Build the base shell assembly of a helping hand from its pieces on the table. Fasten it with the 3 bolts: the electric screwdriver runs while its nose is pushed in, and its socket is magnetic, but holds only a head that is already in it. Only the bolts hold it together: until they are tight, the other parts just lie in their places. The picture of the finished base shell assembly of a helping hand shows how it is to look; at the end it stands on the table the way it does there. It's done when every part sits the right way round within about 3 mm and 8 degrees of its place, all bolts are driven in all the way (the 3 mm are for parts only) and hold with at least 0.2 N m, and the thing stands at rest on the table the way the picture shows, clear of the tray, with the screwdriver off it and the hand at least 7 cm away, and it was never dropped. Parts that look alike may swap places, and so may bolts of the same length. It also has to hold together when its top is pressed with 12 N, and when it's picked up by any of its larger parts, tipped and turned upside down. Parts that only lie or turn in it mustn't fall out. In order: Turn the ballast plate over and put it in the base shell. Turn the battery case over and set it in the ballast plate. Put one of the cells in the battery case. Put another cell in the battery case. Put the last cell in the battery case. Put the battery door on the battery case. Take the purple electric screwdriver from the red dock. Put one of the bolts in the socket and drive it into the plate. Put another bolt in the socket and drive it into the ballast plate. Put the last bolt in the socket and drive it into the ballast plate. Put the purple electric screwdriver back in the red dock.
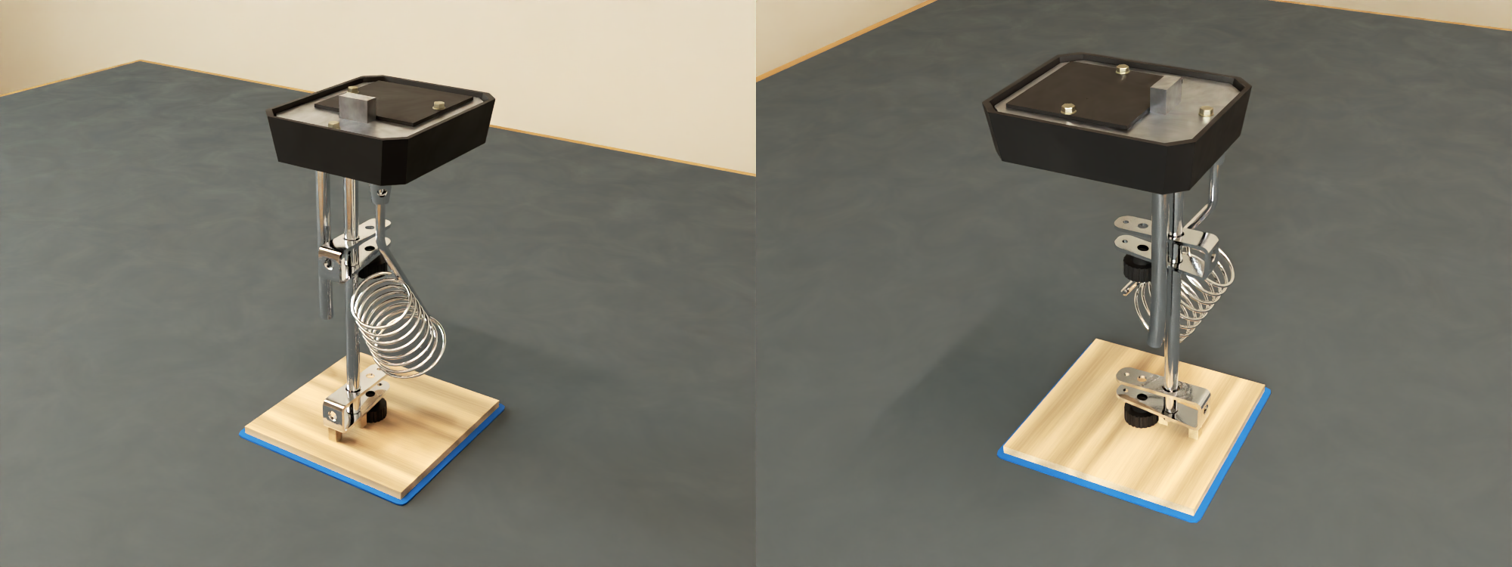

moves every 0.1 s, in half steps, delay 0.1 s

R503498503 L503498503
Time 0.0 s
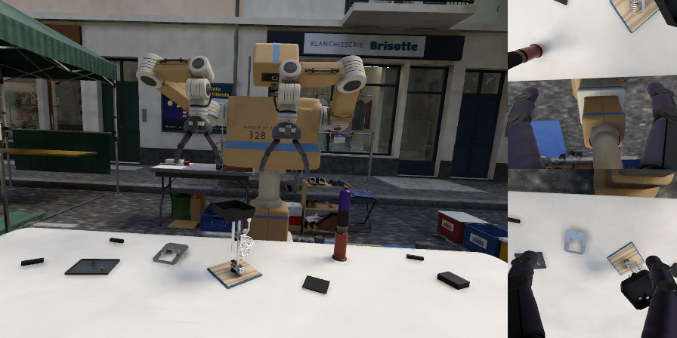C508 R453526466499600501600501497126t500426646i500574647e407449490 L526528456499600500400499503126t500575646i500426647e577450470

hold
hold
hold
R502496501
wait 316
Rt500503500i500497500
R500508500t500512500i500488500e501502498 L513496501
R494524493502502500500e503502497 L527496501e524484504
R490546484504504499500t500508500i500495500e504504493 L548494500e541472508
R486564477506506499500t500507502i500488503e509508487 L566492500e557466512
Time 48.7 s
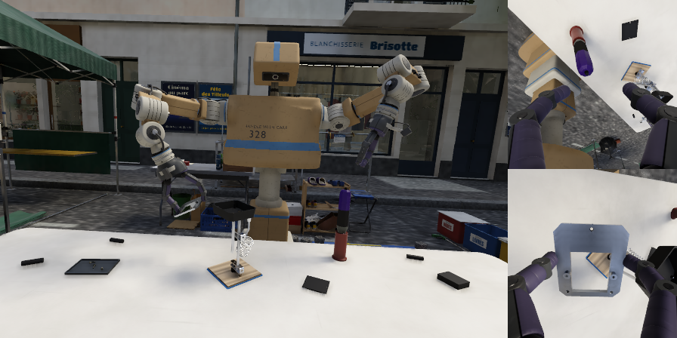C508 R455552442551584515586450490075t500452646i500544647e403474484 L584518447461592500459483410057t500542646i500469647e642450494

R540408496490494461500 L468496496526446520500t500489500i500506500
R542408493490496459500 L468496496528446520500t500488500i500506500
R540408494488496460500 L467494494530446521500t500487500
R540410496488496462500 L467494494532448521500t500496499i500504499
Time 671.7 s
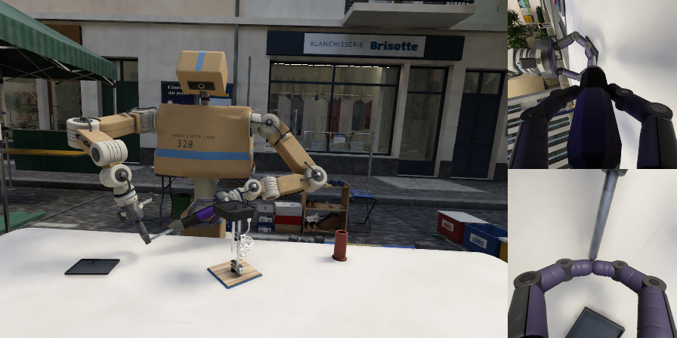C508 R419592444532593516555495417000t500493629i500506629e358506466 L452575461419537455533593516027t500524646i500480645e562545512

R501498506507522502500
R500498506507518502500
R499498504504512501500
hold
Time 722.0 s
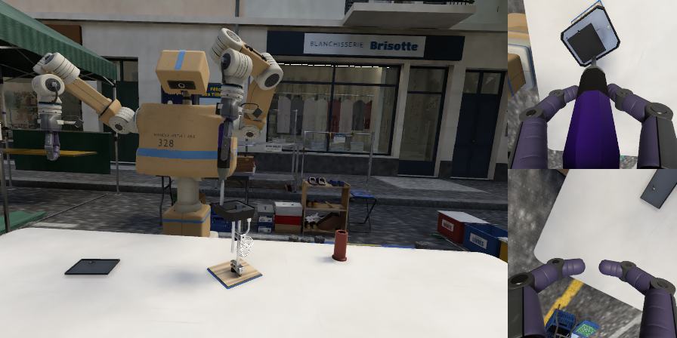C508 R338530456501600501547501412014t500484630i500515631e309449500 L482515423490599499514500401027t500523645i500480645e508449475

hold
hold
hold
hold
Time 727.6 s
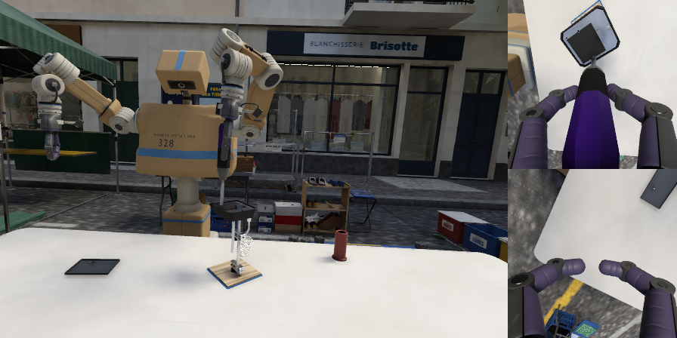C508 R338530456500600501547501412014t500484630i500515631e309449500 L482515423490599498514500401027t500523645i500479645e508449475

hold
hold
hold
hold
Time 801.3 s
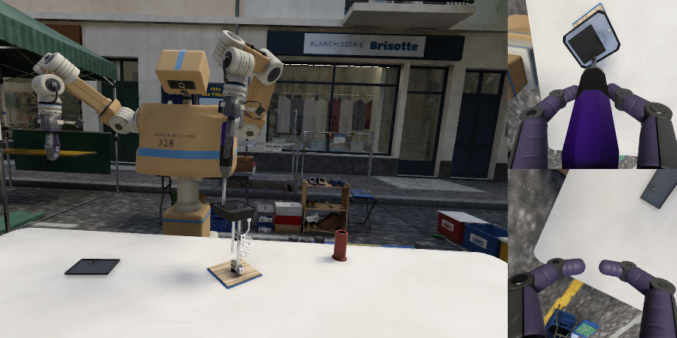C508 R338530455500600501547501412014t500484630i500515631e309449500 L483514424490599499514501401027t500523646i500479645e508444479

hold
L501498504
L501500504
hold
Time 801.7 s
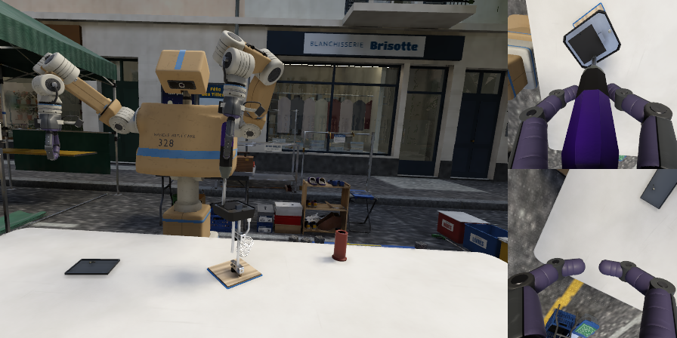C508 R338530455500600501547501412014t500484630i500515631e309449500 L483514424490599499514500401027t500523646i500479645e509444479

L501496504
hold
L502496501
hold
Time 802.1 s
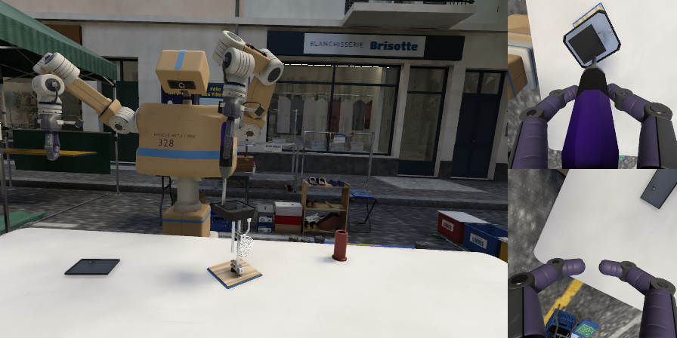C508 R338530455500600501547501412014t500484630i500515631e309449500 L483514424490599499514500401027t500523646i500479645e509444479

hold
hold
hold
hold
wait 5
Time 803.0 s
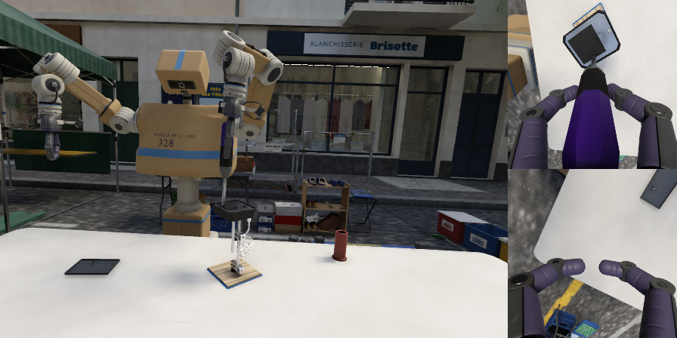C508 R338530455500600501547501412014t500484630i500515631e309449500 L483514424490599499514501401027t500523646i500479645e509445479

hold
hold
hold
hold
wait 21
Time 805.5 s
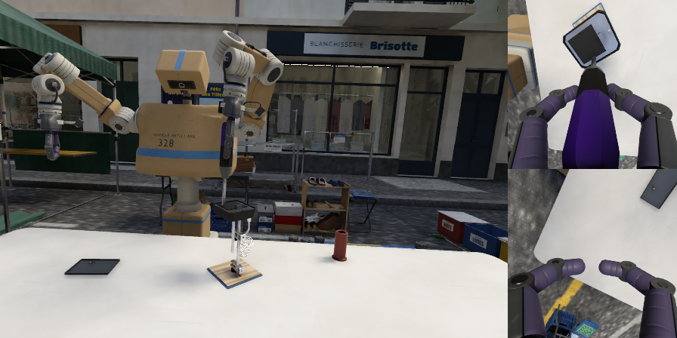C508 R338530455500600501547501412014t500484630i500515631e309449500 L483514424490599499514501401027t500523646i500479645e509445479

hold
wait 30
L501498504
L501502504
L501504504
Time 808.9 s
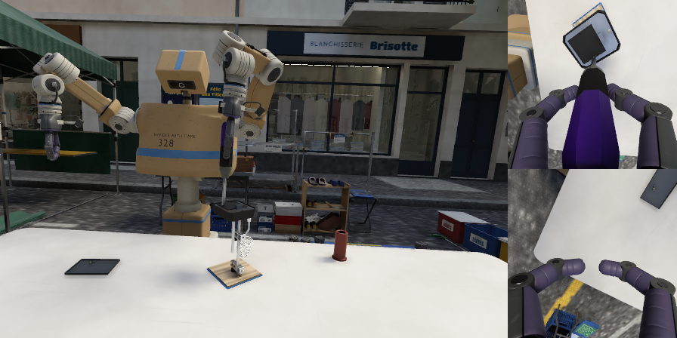C508 R338530455500600501547501412014t500484630i500515631e309449500 L483514424490599499514501401027t500523645i500479645e509445479

L501506504
hold
L503504503
L503504503
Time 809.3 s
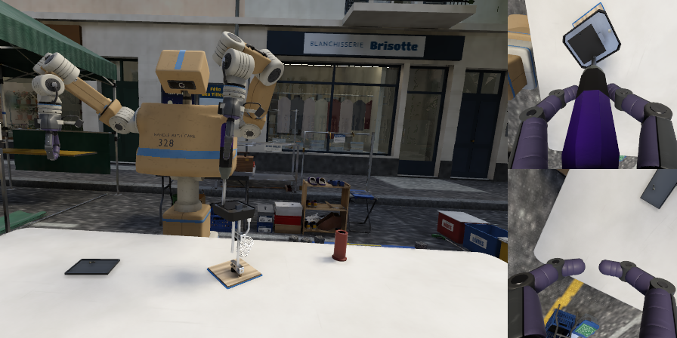C508 R338530456500600501547501412014t500484630i500515631e309449500 L483515424490599499514500401027t500523645i500479645e509445478

hold
L501504504
hold
L503504503
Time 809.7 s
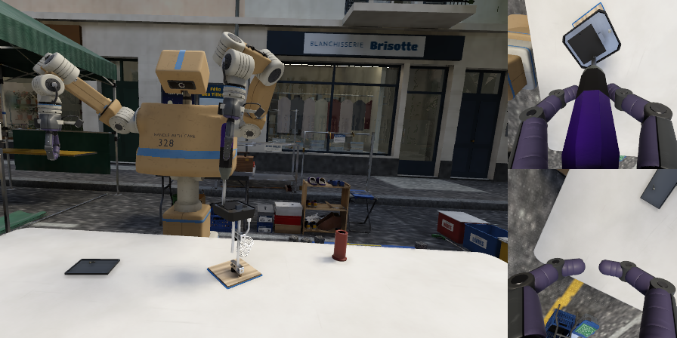C508 R338530456501600501547501412014t500484630i500515631e309449500 L483515424490599499514500401027t500523645i500479645e509445478

L503504503
L503506503
hold
Li500537481
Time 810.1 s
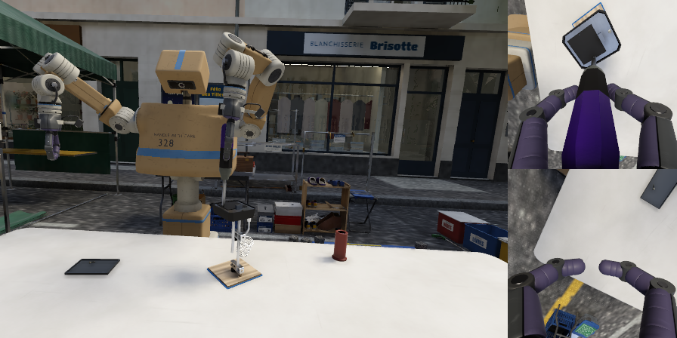C508 R338530456501600501547501412014t500484630i500515631e309449500 L483515424490599499514500401027t500523645i500479645e510445478

hold
hold
L501504504
hold
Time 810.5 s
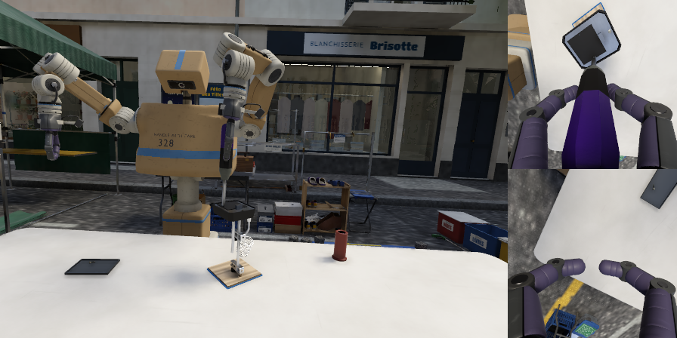C508 R338530456501600501547501412014t500484630i500515631e309449500 L483515424490599499514500401027t500523645i500479645e510445478

hold
L503504503
L503506503
hold
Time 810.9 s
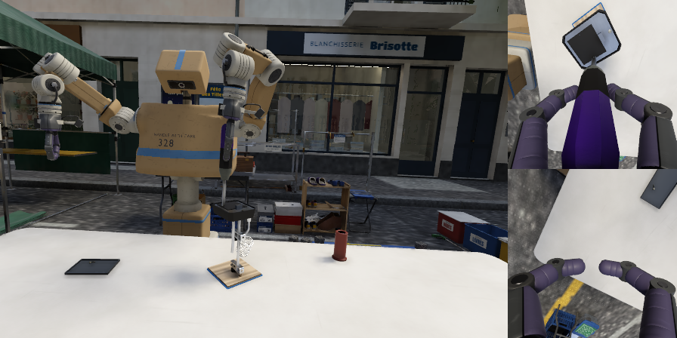C508 R338530456501600501547501412014t500484630i500515631e309449500 L483516424490599499514500401027t500523645i500479645e510445478

hold
hold
hold
hold
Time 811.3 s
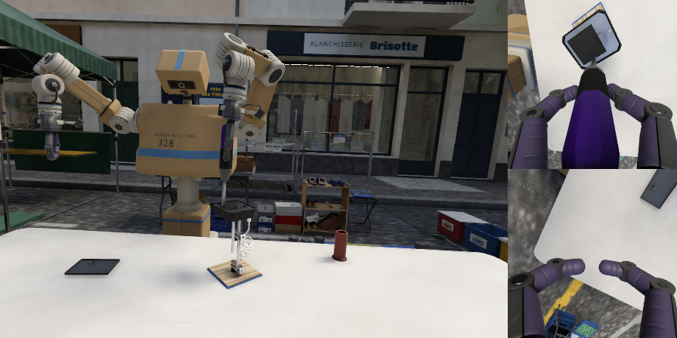C508 R338530456501600501547501412014t500484630i500515631e309449500 L483516424490599499514500401027t500523645i500479645e510445478

hold
hold
L501506504
hold
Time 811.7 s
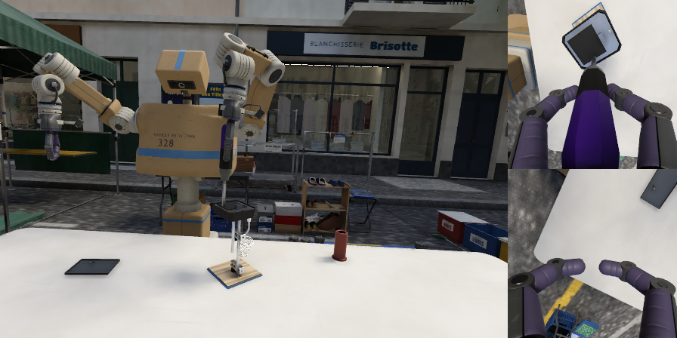C508 R338530456501600501547501412014t500484630i500515631e309449500 L483516424490599499514500401027t500523645i500479645e510445478

hold
hold
hold
hold
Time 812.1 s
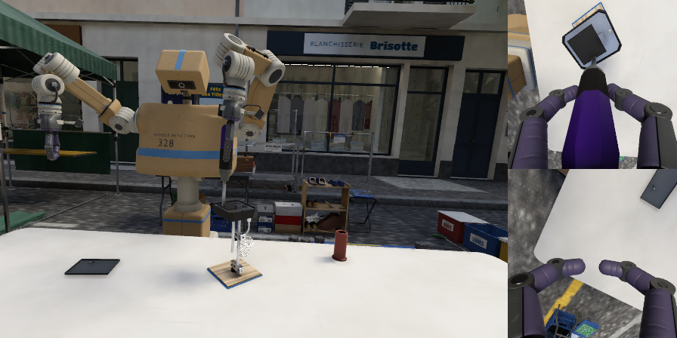C508 R338530456501600501547501412014t500484630i500515631e309449500 L483516424490599499514500401027t500523645i500479645e510446478

hold
hold
hold
hold
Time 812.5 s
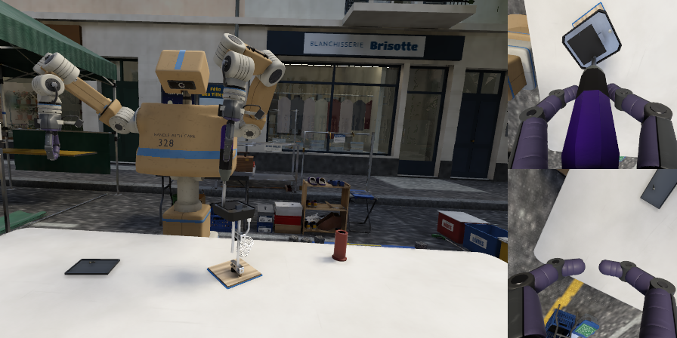C508 R338530456501600501547501412014t500484630i500515631e309449500 L483516424490599499514500401027t500523645i500479645e510446478

hold
hold
Le501534473
hold
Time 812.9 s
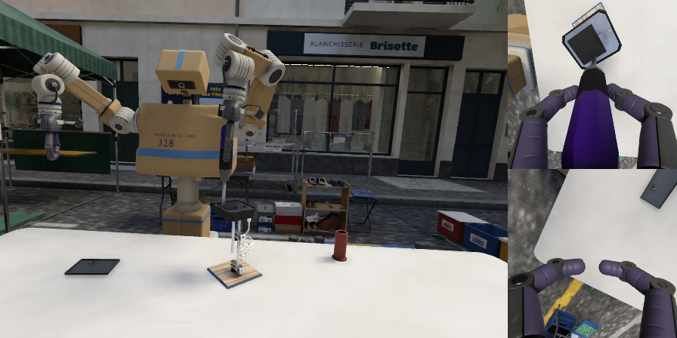C508 R338530456501600501547501412014t500484630i500515631e309449500 L483516424490599498515500401027t500523645i500479645e510446478

L503506503
hold
hold
hold
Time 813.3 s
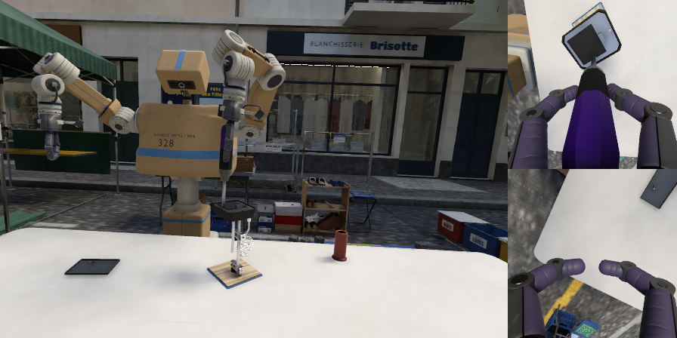C508 R338530456500600501547501412014t500484630i500515631e309449500 L483516424490599499514500401027t500523645i500479645e511449475

hold
hold
L503504503
hold
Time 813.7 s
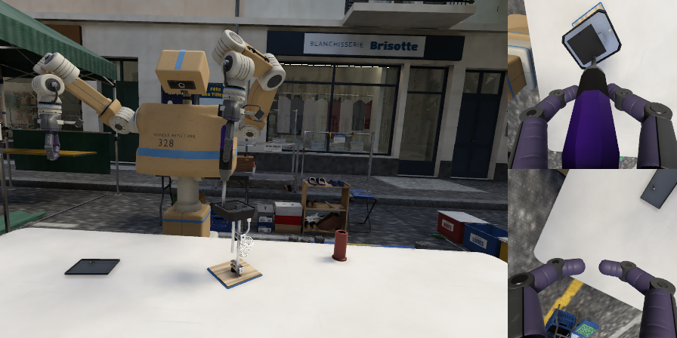C508 R338530456501600501547501412014t500484630i500515631e309449500 L483516424490599499514500401027t500523645i500479645e511449475

hold
hold
hold
Li500536481
hold
hold
hold
hold
hold
hold
hold
hold
hold
hold
hold
Lt500474489
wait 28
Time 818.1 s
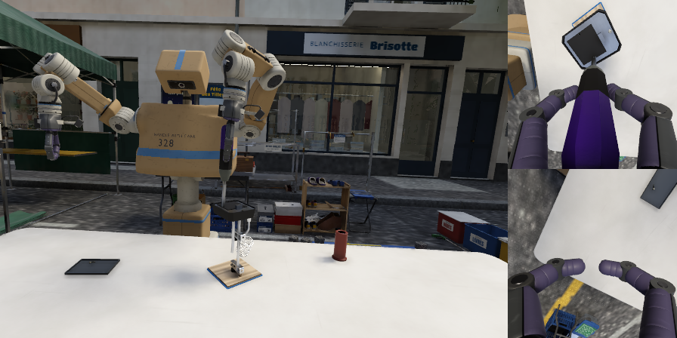C508 R338530456501600501547501412014t500484630i500515631e309449500 L483516424490599499514500401027t500523645i500479645e511449475

hold
hold
hold
hold
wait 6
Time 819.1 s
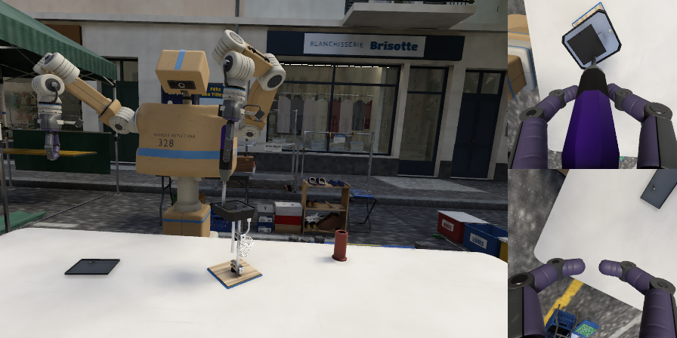C508 R338530456501600501547501412014t500484630i500515631e309449500 L483516424490599499514500401027t500523645i500479645e511449475

hold
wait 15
L501506504
hold
hold
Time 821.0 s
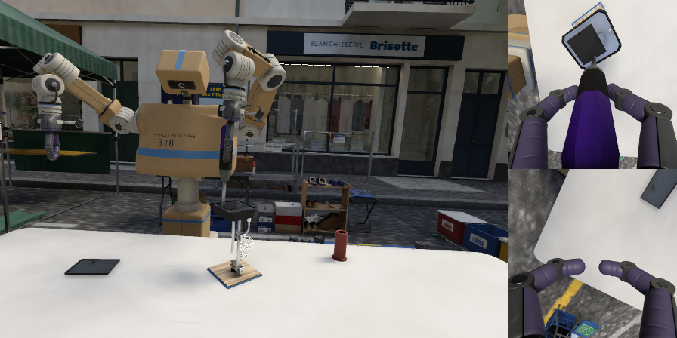C508 R338530456501600501547501412014t500484630i500515631e309449500 L483516424490599499514500401027t500523645i500479645e511449475

hold
L503506503
hold
hold
hold
hold
hold
hold
hold
hold
hold
hold
hold
hold
hold
hold
hold
hold
hold
hold
hold
hold
hold
hold
hold
hold
hold
Li500536482
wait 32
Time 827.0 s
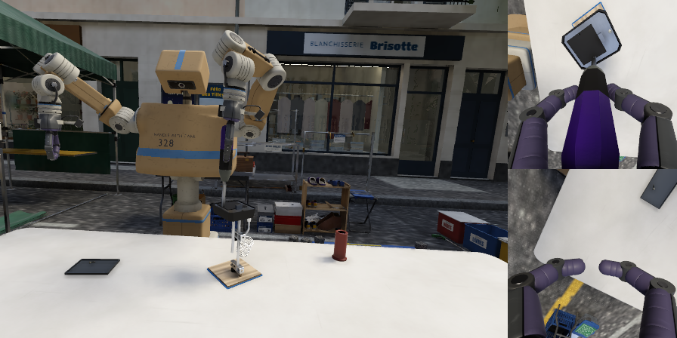C508 R338530456501600501547501412014t500484630i500515631e309449500 L483516424490599499514500401027t500523645i500479645e511449475

hold
hold
hold
hold
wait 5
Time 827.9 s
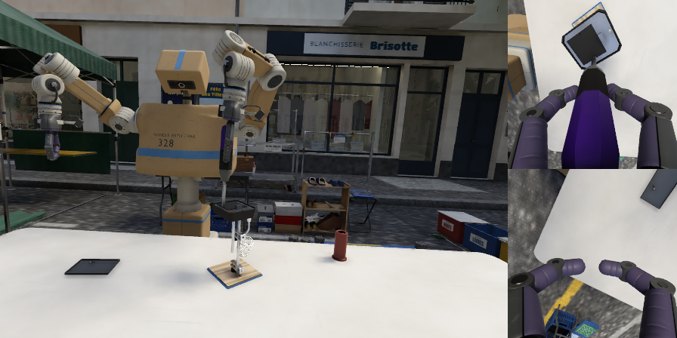C508 R338530456501600501547501412014t500484630i500515631e309449500 L483516424490599499514500401027t500523645i500479645e511449475

hold
hold
hold
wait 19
L503502503
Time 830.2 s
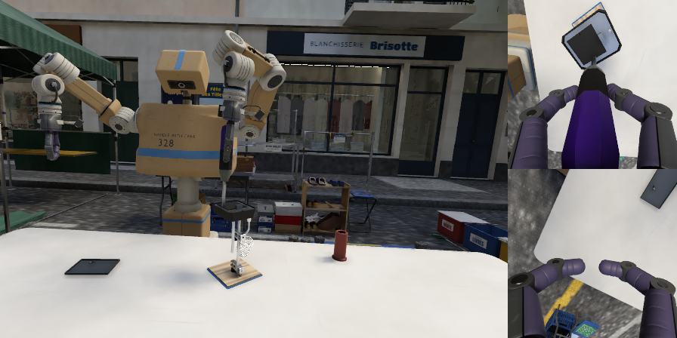C508 R338530456501600501547501412014t500484630i500515631e309449500 L483516424490599499514500401027t500523645i500479645e511449475

L503498503
L503496503e490494501
hold
L501498504
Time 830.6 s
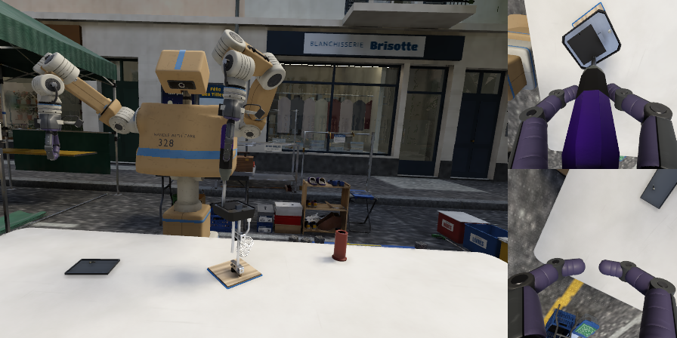C508 R338530455500600501547501412014t500484630i500515631e309449500 L483516424490599499514500401027t500523645i500479645e510449476

hold
hold
hold
hold
hold
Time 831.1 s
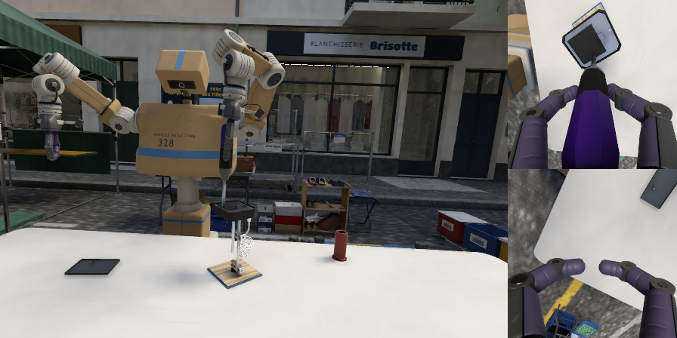C508 R338530455500600501547501412014t500484630i500515631e309449500 L483515424490599499514500401027t500523645i500479645e510448476

L503502503
hold
L501504504
hold
hold
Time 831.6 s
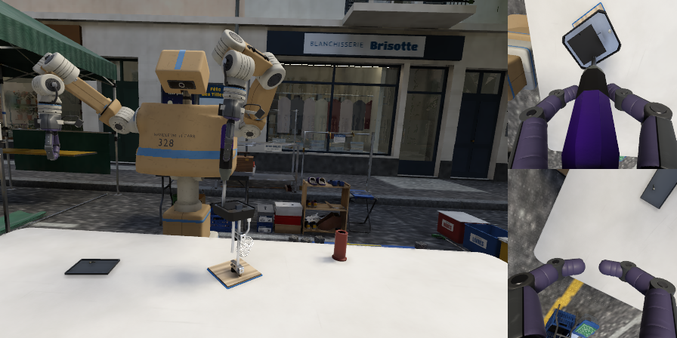C508 R338530456501600501547501412014t500484630i500515631e309449500 L483516424490599499514500401027t500523645i500479645e511448476

L503504503
hold
hold
L501504504
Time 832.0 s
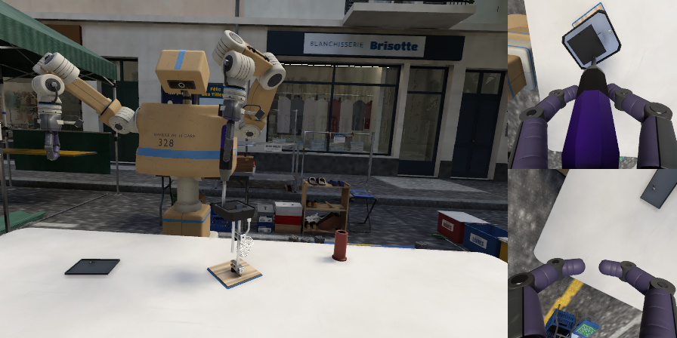C508 R338530456501600501547501412014t500484630i500515631e309449500 L483516424490599499514500401027t500523645i500479645e511448476

hold
hold
L503506503
hold
L501504504
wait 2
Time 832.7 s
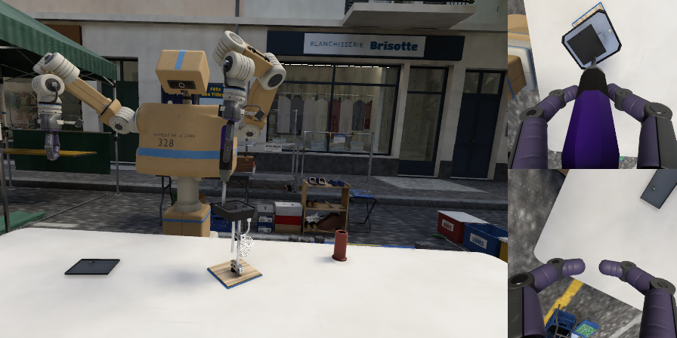C508 R338530456501600501547501412014t500484630i500515631e309449500 L483516424490599499514500401027t500523645i500479645e511449476

hold
L503506503
hold
L503504503
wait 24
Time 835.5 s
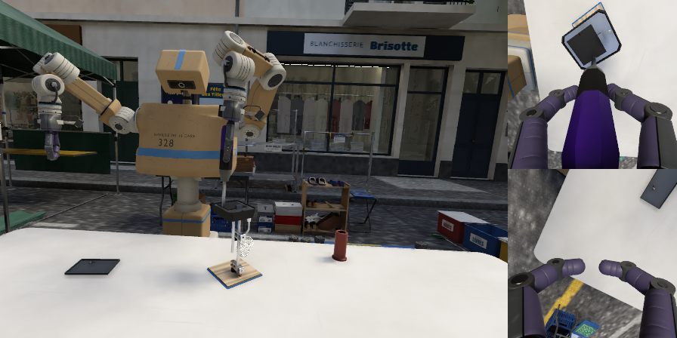C508 R338530456501600501547501412014t500484630i500515631e309449500 L483516424489599499514500401027t500523645i500479645e511449476

Lt500474488
hold
hold
Lt500474489
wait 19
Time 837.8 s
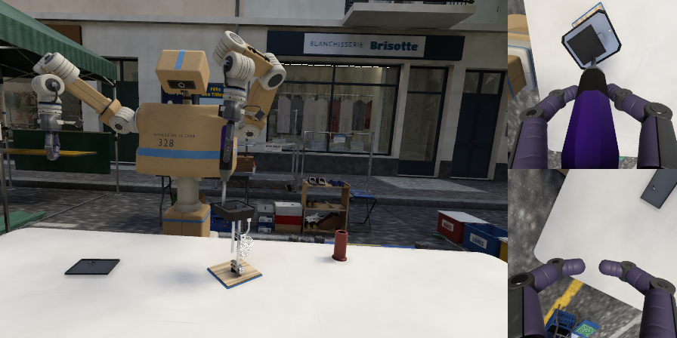C508 R338530456501600501547501412014t500484630i500515631e309449500 L483516424489599499514500401027t500523645i500479645e511449476

hold
hold
hold
hold
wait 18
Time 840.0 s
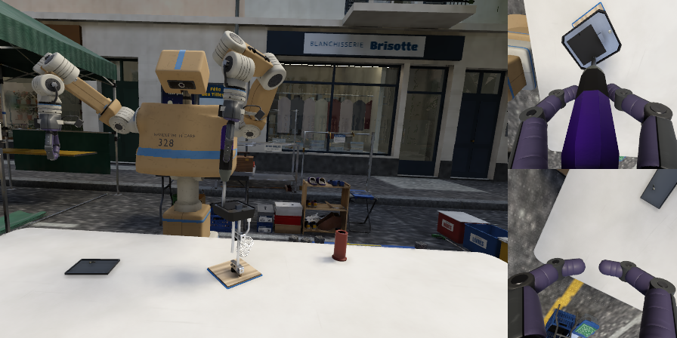C508 R338530456501600501547501412014t500484630i500515631e309449500 L483516424489599499514500401027t500523645i500479645e511449476

hold
hold
hold
hold
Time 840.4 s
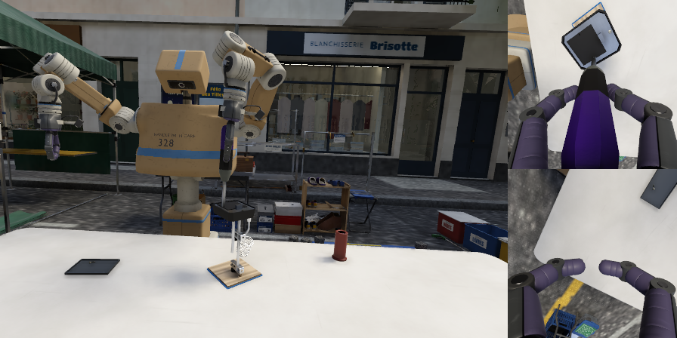C508 R338530456501600501547501412014t500484630i500515631e309449500 L483516424489599499514500401027t500523645i500479645e511449476

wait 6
R502498501500498500500t500500499i500499499
R506504500500490500500t500503498i500496498 L501502504
R512510497500480500500t500505497i500492496 L501500504
R519518493500464500500t500507497i500489495 L503496503
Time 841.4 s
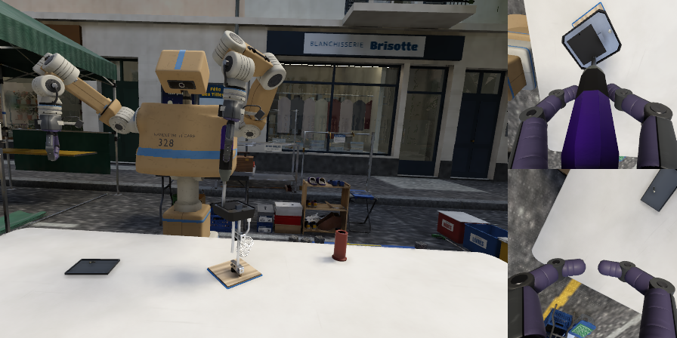C508 R339531455501600502552501414010t500486629i500513630e309449500 L483516424490599499514500401027t500523645i500479645e511449476

R522526490500452500500 L503492503
R526532489498444500500t500498502i500505503 L501484504e483486506
R528536489498438500500 L500474506500498502500
R530536488500436500500i500507504 L496462516499492504500e495476520
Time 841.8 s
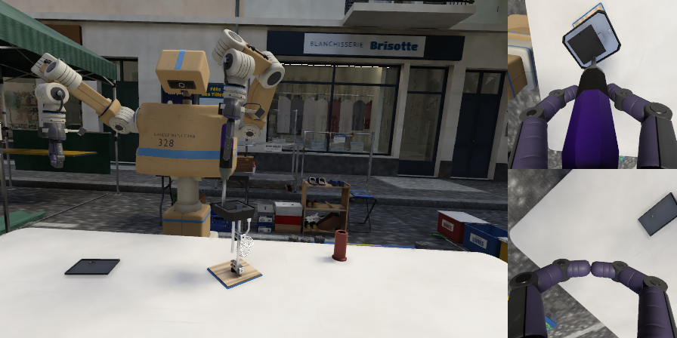C508 R344538452500600501580501440002t500489628i500508628e312451495 L483514424489599499514501401027t500523645i500479646e510447476

R530534488500436498500t500499501e518524464 L489464528498484507500
R530536488500434498500 L481470546498474515500
R528536489498436500500e518528464 L474482558497464521500
R530536488498436500500 L472500567499454527500
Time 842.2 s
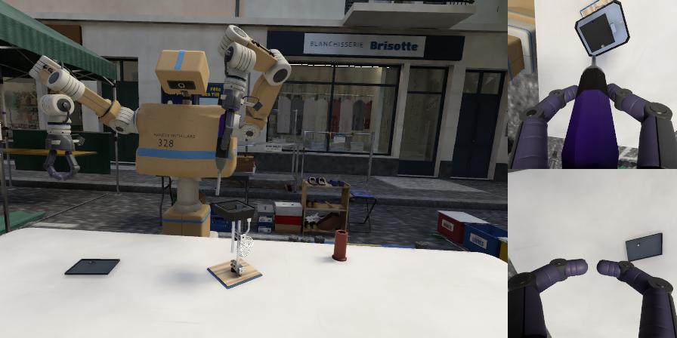C508 R350546449499600502599501485008t500487630i500512631e316455488 L479508431482598495529501404027t500523645i500479646e516444482

R528536489500438500500 L473518565500450531500
R528538487500434498500e522532465 L477540555503446534500e602570521
R528538487500434498500 L480558544506448538500
R528538487498436499500 L484572535508450541500
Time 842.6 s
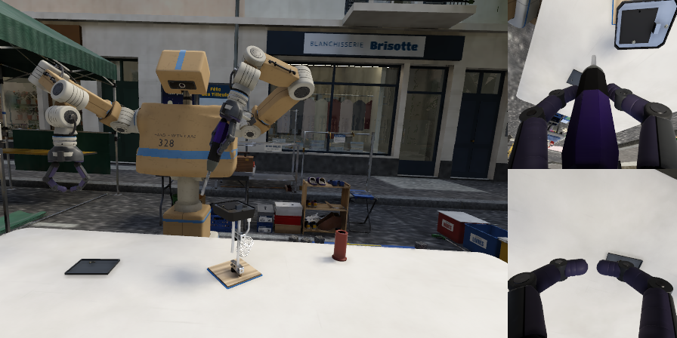C508 R356555445499600501594500533008t500487630i500512631e320460481 L473515443464592484562511422027t500523645i500479646e539455487

R528536487498436500500 L489580530510452541500
R528534487500436500500 L489586530513454542500
R526534487500436500500e524534473 L489586528513456542500e551586539
R526536487498436499500 L489588528515456544500
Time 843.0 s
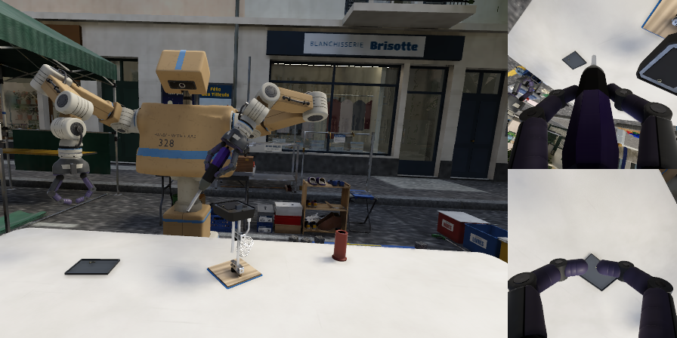C508 R363563442499600501568500574008t500487630i500512631e327465475 L470534449445579474578538450027t500523645i500479646e555474493

R526536487498436499500 L486586526518460545500
R528536487498434500500e533530477 L489588528521462548500
R526536487500436500500 L490588527523464548500
R526538487500436498500 L492590527525466547500
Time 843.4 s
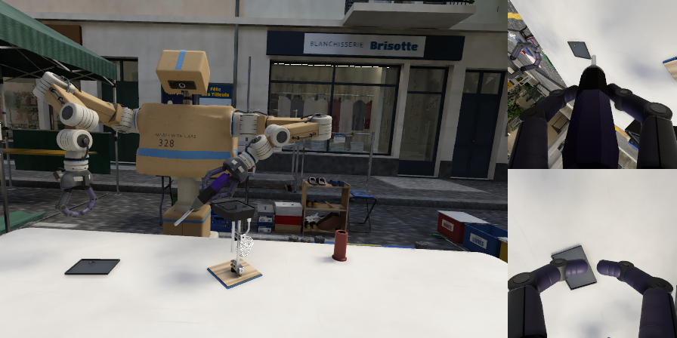C508 R369572438499600500525500597008t500487630i500512631e333472470 L467553454429562465570569481027t500523645i500479646e563492502

R526536487498436499500e530534482 L494586524525470547500
R526538487498436500500 L496580524524472544500
R526538487500436500500e535534485 L496570524520478538500
R526536487500436498500e532538488 L496552517513486528500
